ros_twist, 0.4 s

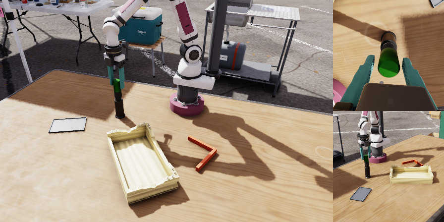R 178 -278 169, 0 0 -100, -25 -97 0, 46. Camera 1044 201 688, -79 -23 -56, -29 96 2

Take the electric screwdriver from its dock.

twist: {linear: {x: 0.000, y: 0.000, z: -0.092}, angular: {x: 0.00, y: 0.00, z: 0.00}}
gripper: {position: 0.046}
